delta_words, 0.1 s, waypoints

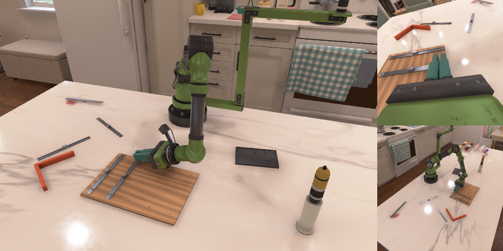R -177 597 737, -88 32 34, 36 0 93, 6. Camera 632, 0 54 84, 100 1 0

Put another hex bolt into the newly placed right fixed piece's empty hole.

R down 2 tipaway 0 close 6
